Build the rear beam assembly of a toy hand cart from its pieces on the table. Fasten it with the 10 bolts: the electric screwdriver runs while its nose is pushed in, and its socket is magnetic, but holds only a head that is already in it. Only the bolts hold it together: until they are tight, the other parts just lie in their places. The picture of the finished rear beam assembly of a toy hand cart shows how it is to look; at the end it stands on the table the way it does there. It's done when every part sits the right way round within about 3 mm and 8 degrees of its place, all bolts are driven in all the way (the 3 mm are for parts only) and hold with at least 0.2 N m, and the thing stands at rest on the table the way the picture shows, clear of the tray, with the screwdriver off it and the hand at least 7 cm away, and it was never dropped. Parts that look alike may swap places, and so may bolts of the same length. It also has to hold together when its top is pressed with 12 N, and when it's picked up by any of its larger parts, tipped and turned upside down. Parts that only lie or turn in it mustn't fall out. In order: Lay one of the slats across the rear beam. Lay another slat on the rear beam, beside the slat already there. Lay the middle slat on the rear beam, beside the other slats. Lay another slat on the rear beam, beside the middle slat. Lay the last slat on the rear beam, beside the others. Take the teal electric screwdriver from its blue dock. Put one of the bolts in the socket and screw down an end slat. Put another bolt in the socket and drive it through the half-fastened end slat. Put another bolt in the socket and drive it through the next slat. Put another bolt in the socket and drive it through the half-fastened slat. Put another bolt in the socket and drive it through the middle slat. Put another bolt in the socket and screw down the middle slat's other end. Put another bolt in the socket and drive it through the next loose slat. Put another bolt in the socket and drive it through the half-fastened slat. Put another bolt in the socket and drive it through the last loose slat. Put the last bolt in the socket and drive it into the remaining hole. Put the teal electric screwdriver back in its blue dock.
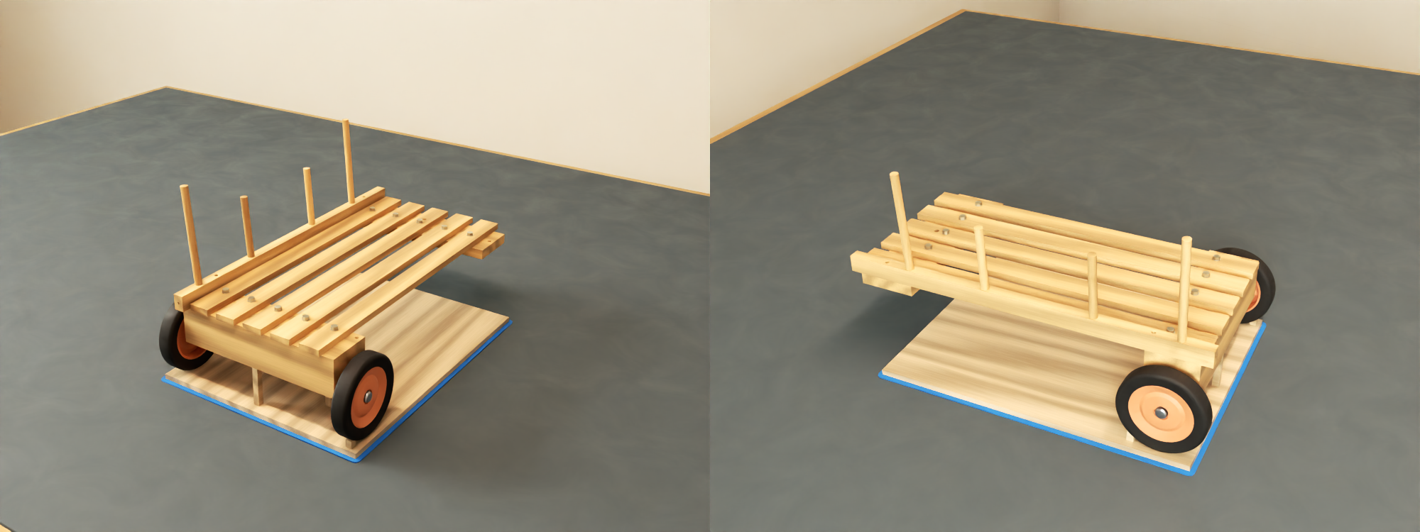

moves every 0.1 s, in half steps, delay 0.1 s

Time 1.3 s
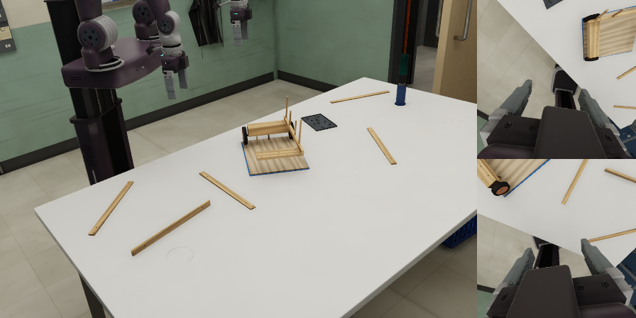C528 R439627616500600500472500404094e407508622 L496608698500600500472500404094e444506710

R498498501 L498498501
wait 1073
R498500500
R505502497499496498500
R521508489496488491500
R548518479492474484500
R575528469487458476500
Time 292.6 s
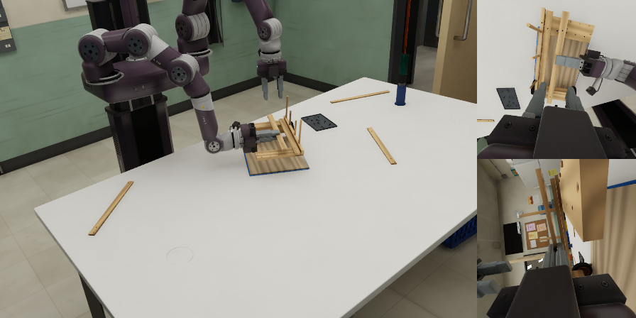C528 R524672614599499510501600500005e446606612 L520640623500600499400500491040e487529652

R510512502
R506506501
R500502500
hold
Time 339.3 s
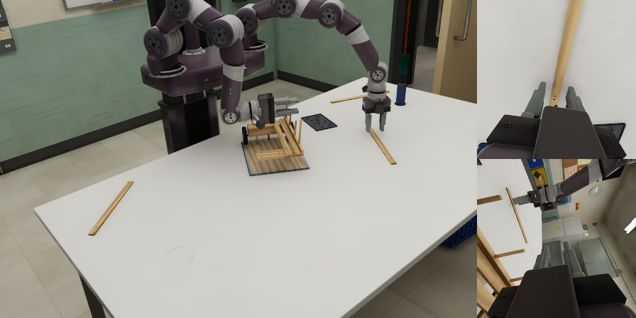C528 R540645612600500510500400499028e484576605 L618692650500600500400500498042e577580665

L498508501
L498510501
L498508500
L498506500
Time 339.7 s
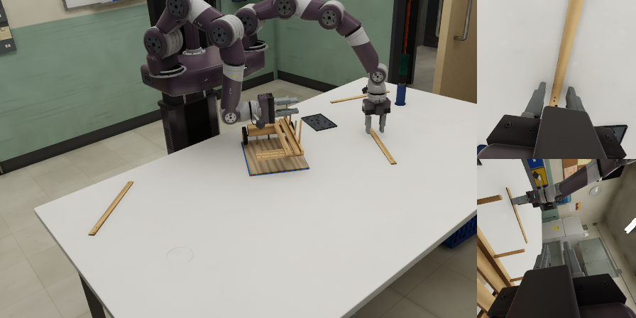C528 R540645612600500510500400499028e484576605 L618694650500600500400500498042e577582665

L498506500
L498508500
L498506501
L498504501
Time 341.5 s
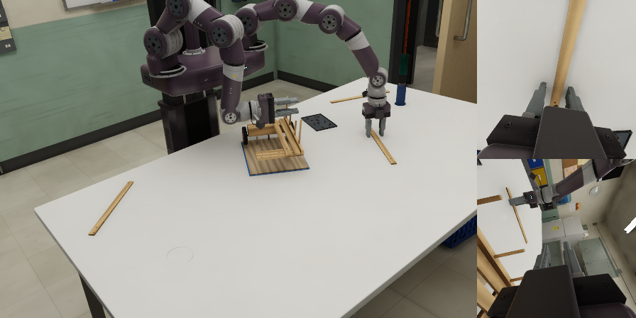C528 R540645612600500510500400499028e484576605 L618697650500600500400500498038e577586665

hold
L498498501500500500496
L498498501
L498498501500500500496
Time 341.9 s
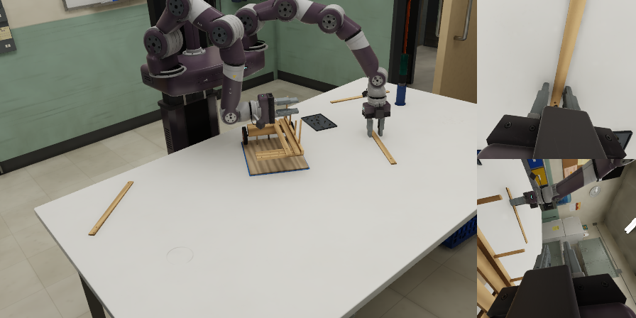C528 R540645612600500510500400499028e484576605 L618697650500600500400500498030e577585664

hold
L498498500500500500496
L498496500
L498496500500500500496
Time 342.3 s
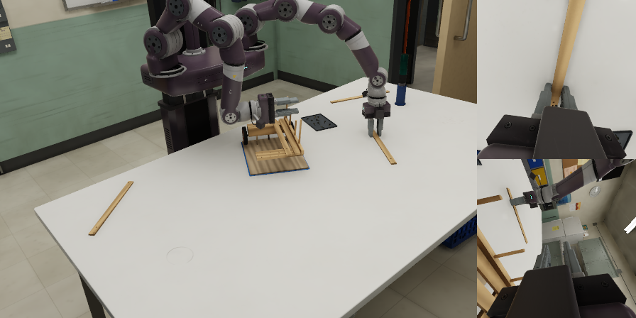C528 R540645612600500510500400499028e484576605 L618697650500600500400500498022e577586665

hold
L498498501500500498496
hold
hold
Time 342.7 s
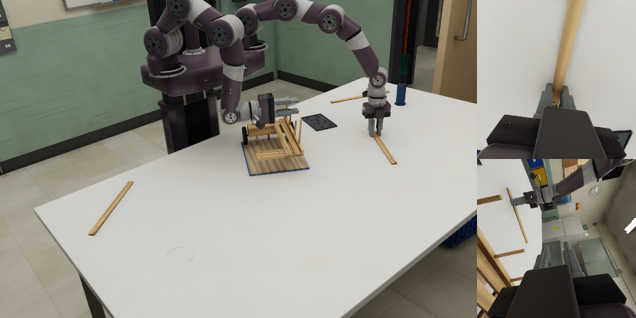C528 R540645612600500510500400499028e484576605 L619697650500600500400500498019e577585664

hold
L498496500
L498490501
L498482501
L496476501
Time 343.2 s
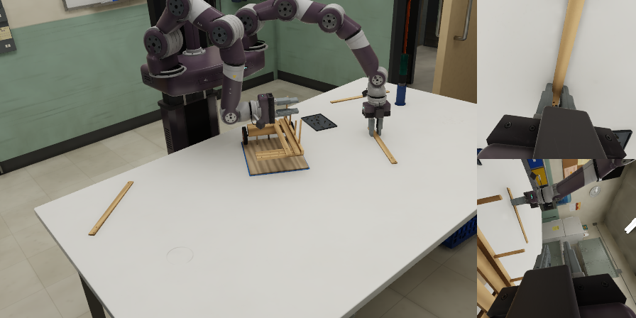C528 R540645612600500510500400499028e484576605 L619696650501600500400501498018e577585664

L496476499
L498484500
hold
hold
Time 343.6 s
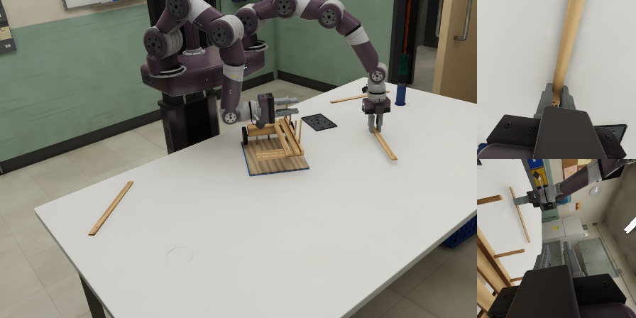C528 R540645612600500510500400499028e484576605 L618693650501600500400501498018e576581664

hold
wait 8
R498494501 L492494498
R498488501 L484488496
R496484501 L471476491500498500500
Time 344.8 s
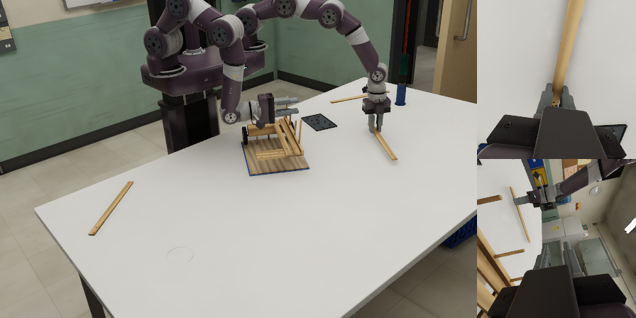C528 R540644613600500510500400499028e484576605 L618693650501600500400501498018e576581664

R496482499 L458464486
R496480499 L443452480500498502500
R496482499 L434444476
R496488499 L428438473500498502500
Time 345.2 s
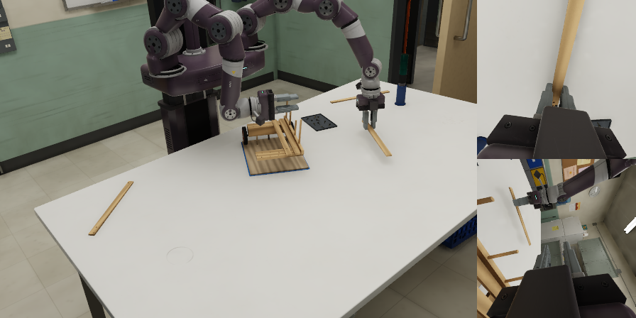C528 R540641612600500510500400499028e483572605 L610686647501600500400501497018e573571662

R498494500 L423436471
L422438473500498502500
L427442477500498502500
L429442477500498502500
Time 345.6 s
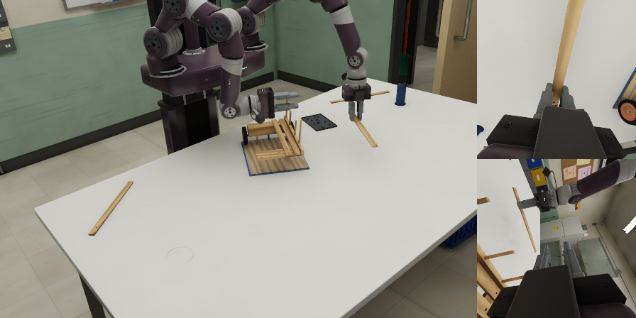C528 R540640612600500510500400499028e483571605 L595674641501600499400501495018e564555658

L428438473500498502500
L426438472
L426442474500498502500
L424442476500496502500
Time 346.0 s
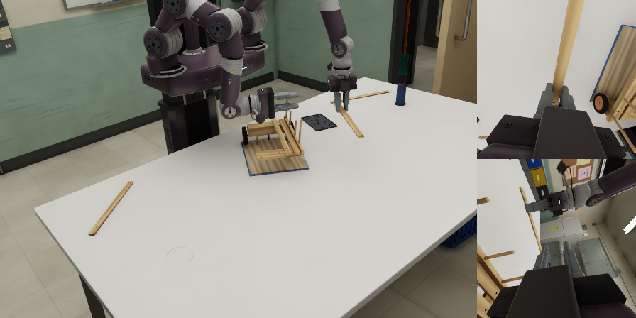C528 R540640612600500510500400499028e483571605 L581661636501600499400501494018e553542655

L420440475
L420438475501498502500
L424440476
L431444477500498502500
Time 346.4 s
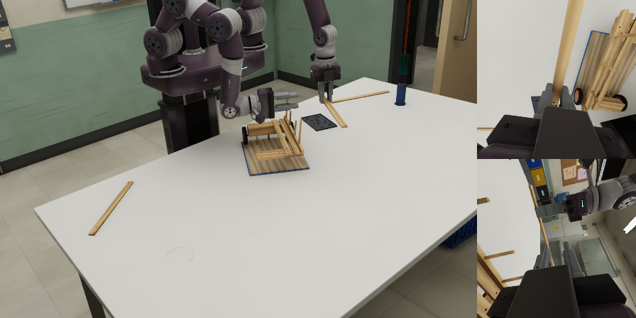C528 R540640612600500510500400499028e483571605 L565649630501600499400501492018e540531655

L439452479
L454464485499498504500
L471476491
L487488495
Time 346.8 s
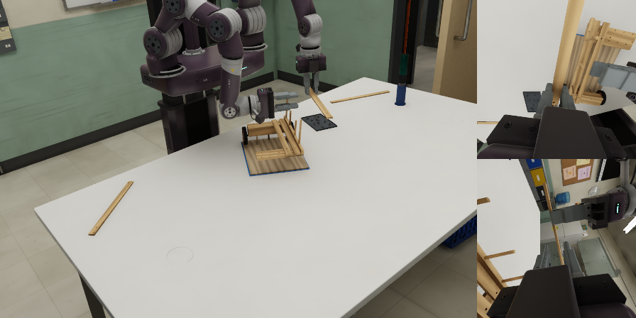C528 R540640612600500510500400499028e483571605 L553639626501600499400501490018e529524657

hold
L498498500
hold
hold
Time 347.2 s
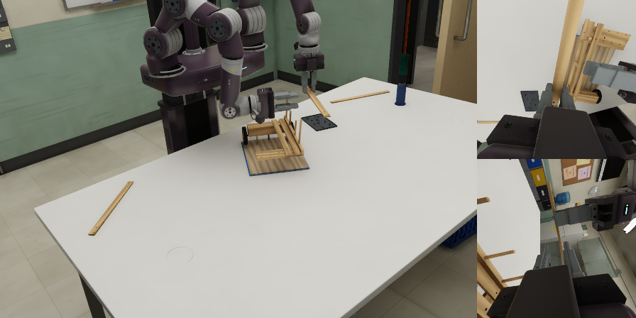C528 R540640612600500510500400499028e483571605 L551638626499600499400499490018e528523658

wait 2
B497495500
B491485500
R494496501 L494496501500500498500 B484473500
B477463500
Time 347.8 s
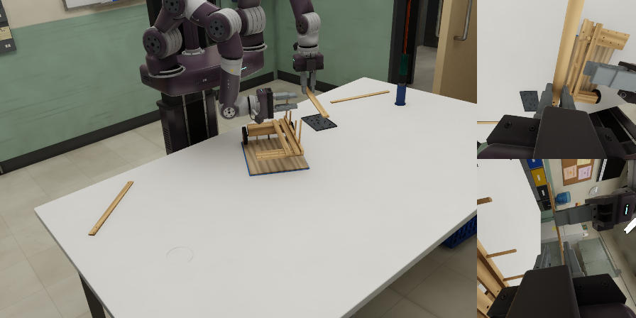C528 R538640612600501510501400499028e480571605 L549639625499600499400499490018e525523657

B472454500
B468449500
B467446500
B468448500
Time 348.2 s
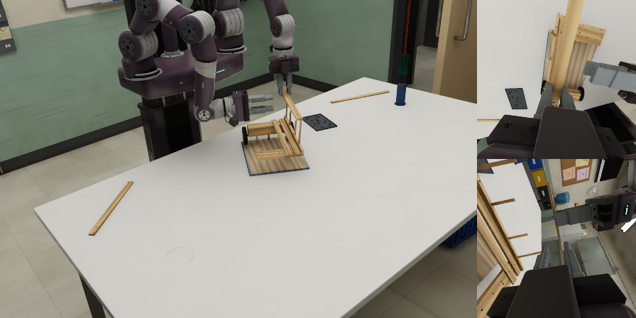C528 R515639610600500510500400499028e459571602 L527638623500600499400500490018e504523655

B470451500
B474458499
B480468499
B488480500
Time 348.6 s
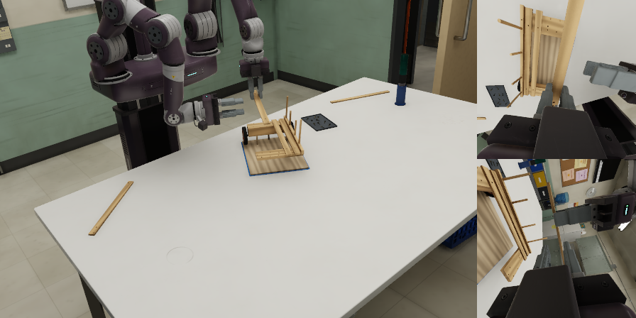C528 R491639607600500510500400499028e435571600 L502638620500600499400500490018e480523652

hold
hold
hold
hold
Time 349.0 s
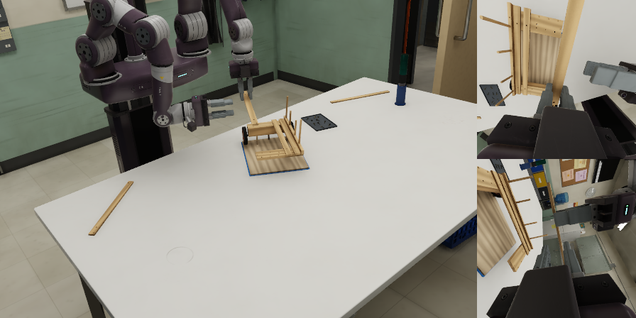C528 R486639606600500510500400499028e429571599 L497638620500600499400500490018e474523652

hold
hold
hold
hold
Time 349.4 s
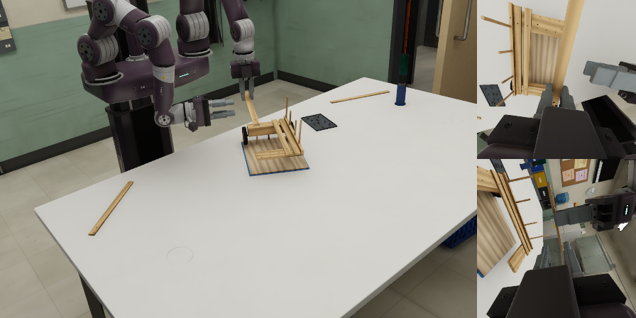C528 R486639606600500509500400499028e429571599 L497638620500600499400500490018e474523652

hold
hold
hold
hold
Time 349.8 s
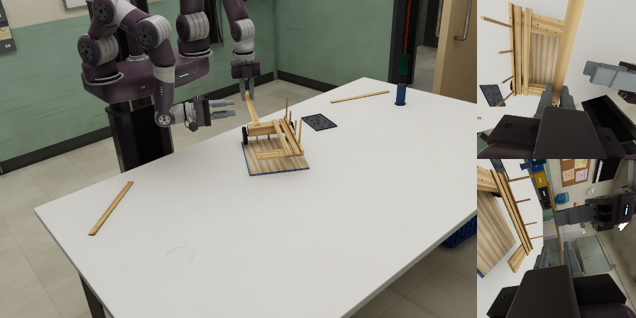C528 R486640606600500509500400499028e429571599 L497638619500600499400500490018e474523652

hold
hold
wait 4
L498502501
L498506501
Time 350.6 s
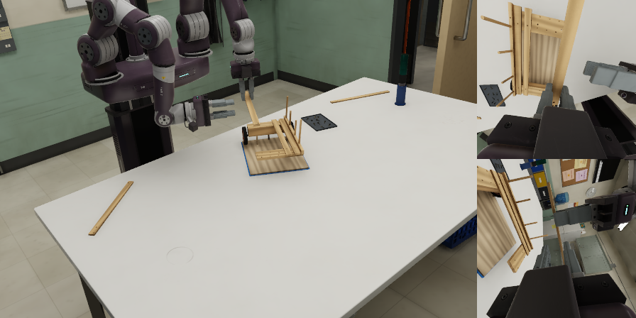C528 R486639606600500510500400499028e429571599 L497638620500600499400500490018e474523652

R498502501 L495510503
R498506501 L495512503
R497508503 L495514503
R495508503 L495514503
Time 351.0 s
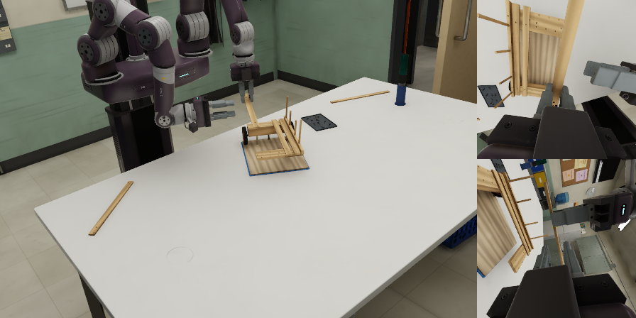C528 R486641606600500510500400499028e430572599 L497641620500600499400500490018e475524651

R495508503498500500500 L497510503
R497508503 L498504501
hold
hold
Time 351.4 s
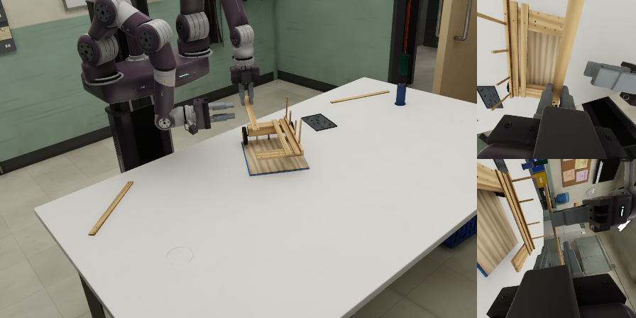C528 R486642607600500510500400500028e430574599 L497643620500600499400500490018e476526649

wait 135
R500498502
R506498501
R514498503
R522496503
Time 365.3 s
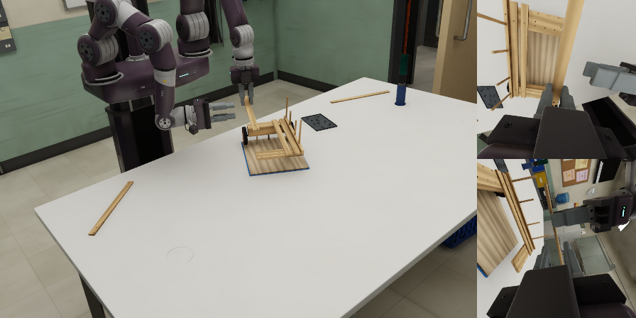C528 R486642607600500510500400500028e430574600 L497643620500600499400500490018e476526649

R528496503
R534498504
R534498504
R530498505
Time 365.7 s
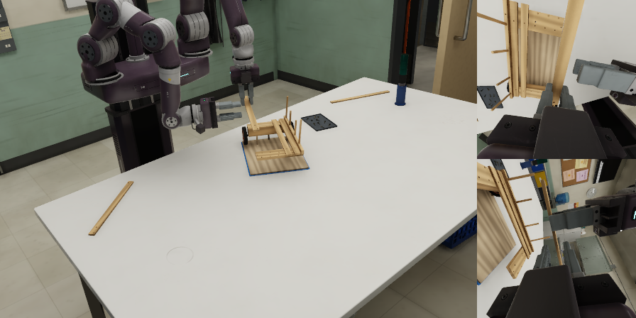C528 R493642607600500510500400500028e432574602 L497643620500600499400500490018e476526649

R524496504
R516498502
R510498500
R504498501
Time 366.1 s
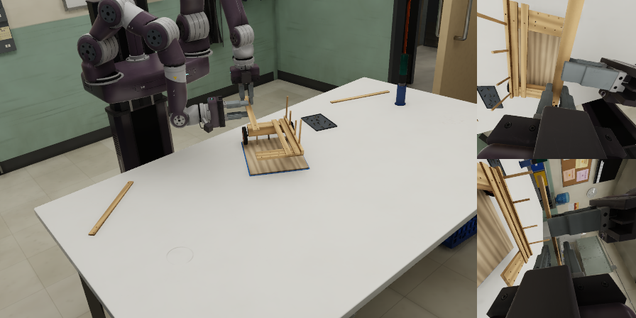C528 R498642608600500510500400500028e434574604 L497643620500600499400500490018e476526649

R500498502
hold
R498498501500500500494
hold
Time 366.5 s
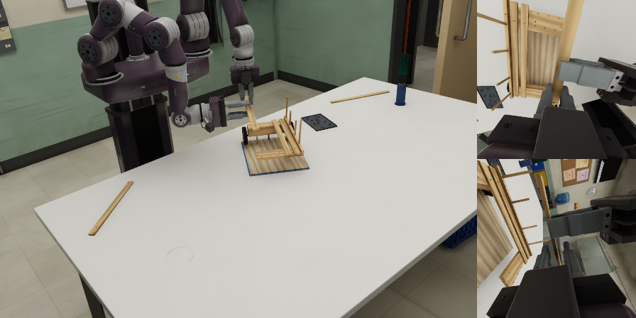C528 R499642608600500510500400500028e435574604 L497643620500600499400500490018e476526649

R498498500500500500494
hold
R498498501500500500494
hold
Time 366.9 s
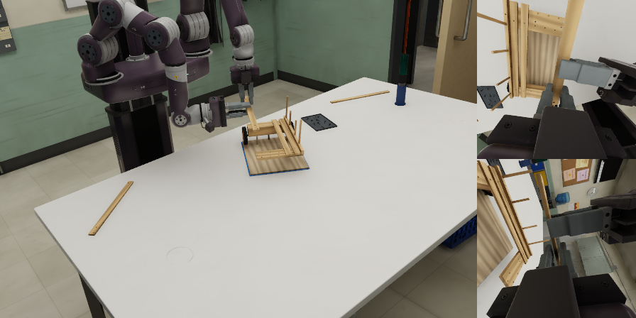C528 R499642608600500510500400500010e435574604 L497643620500600499400500490018e476526649

R498498501500500500497
hold
R498498500500500500497
hold
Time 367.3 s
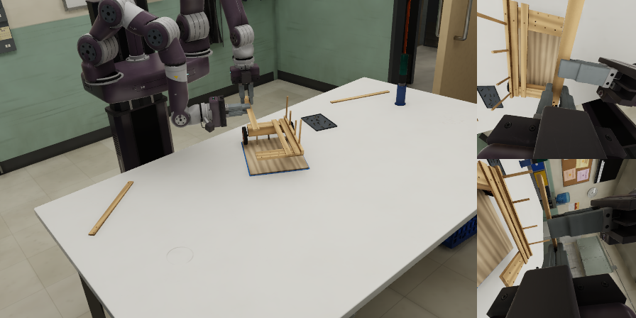C528 R499642608600500510500400500005e435574604 L497643620500600499400500490018e476526649

hold
R498498501500500500504
hold
hold
hold
hold
R498498500
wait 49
L498500501500500500522
hold
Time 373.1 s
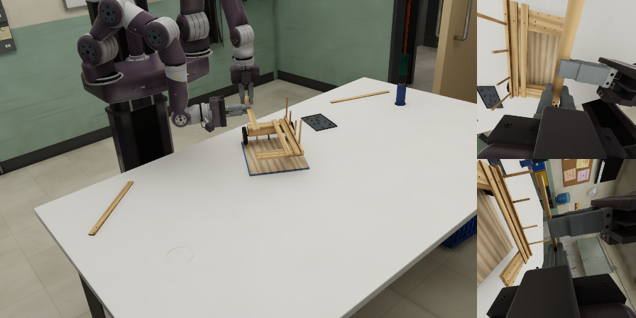C528 R499642608600501510501400500005e435574604 L497643620500600499400500490018e476526649

hold
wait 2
L498496501
L498492500
L500486500
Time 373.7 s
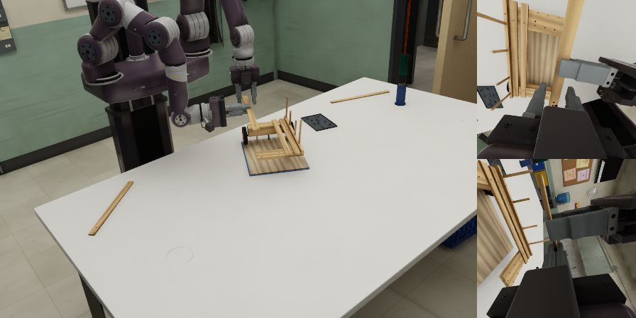C528 R499642608600501510501400500005e435574604 L497643620500600499400500490040e476526649

L501480502
R494498501 L509470504
R485498501 L521464505
R475498500 L538464505
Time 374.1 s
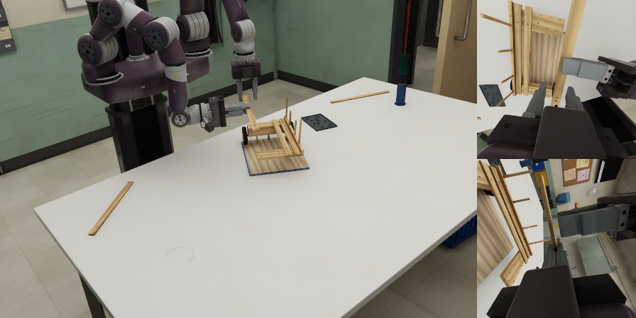C528 R498642608600501510501400500005e435574604 L498638620500600499400500490040e475523652

R465498500502500499500 L550468506
R453498497504500499500 L554474507
R451498497512500501500 L548480505
R460498497524500502500 L534486504
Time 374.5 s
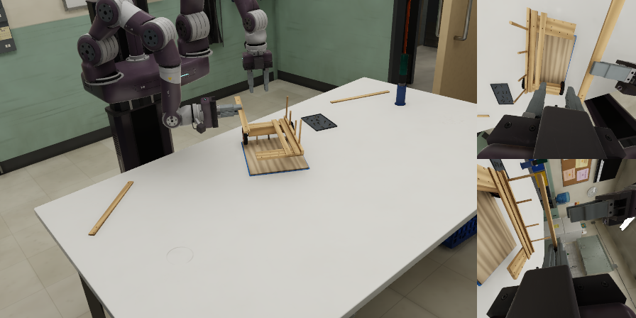C528 R491642607600501509501400498005e432573602 L509632622499600499400499490040e478522655

R470498497541500501500 L520490503
R482500500561500504500
R490498500577500506500
R498498501585500506500
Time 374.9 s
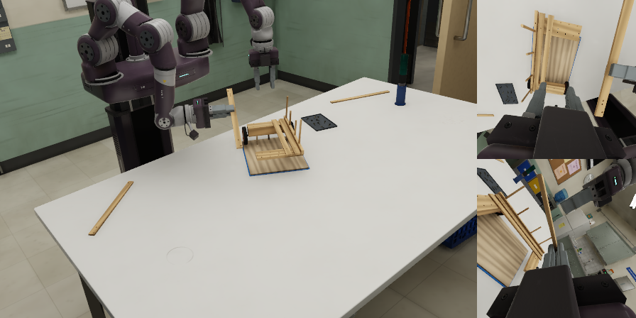C528 R485642607600501509504407463005e430574599 L513630622500600499400500490040e480522656

R500498502587500506500
R498500501589500507500
R498498500588500509500
R498498500586500508500
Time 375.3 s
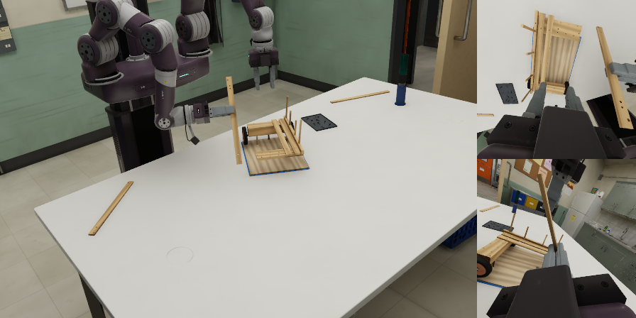C528 R485642607600500509508449415005e432574599 L513630622500600499400500490040e480522656

R498498500587500506500
R498498501585500506500
R500498502583500507500
R498498501584500508500
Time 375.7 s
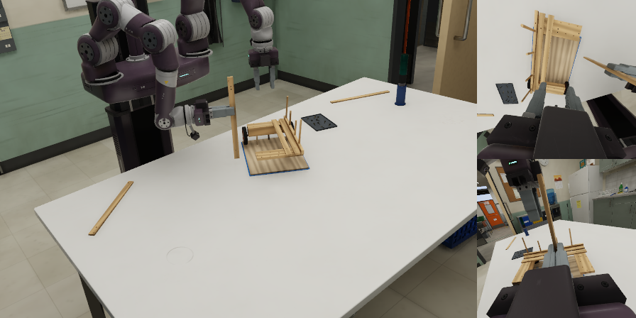C528 R486642607600500510510510401005e433574598 L513630622500600499400500490040e480522656

R498498501587500506500
R498498501589500507500
R498498501589500507500
R498498500589500507500
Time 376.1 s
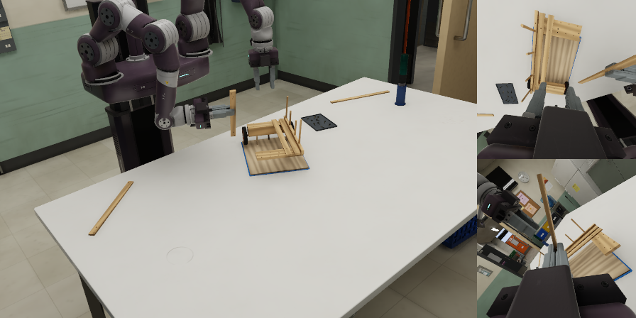C528 R486642607600500510507567426005e434574597 L513630622500600499400500490040e480522656

R500500500585500506500
R503504503581500507500
R511512505570500507500
R525524506552500504500
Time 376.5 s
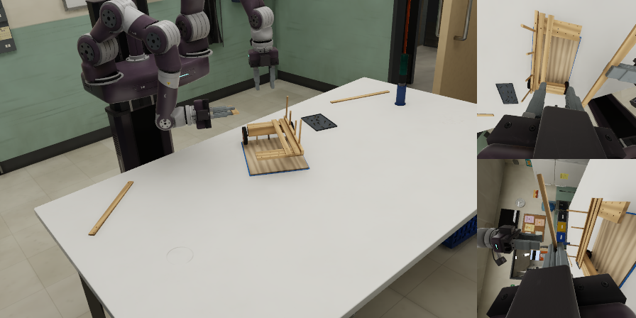C528 R486643607600500510502598478005e436575597 L513630622500600499400500490040e480522656

R539536509534500502500
R552548514518500502500
R561558519
R568566518
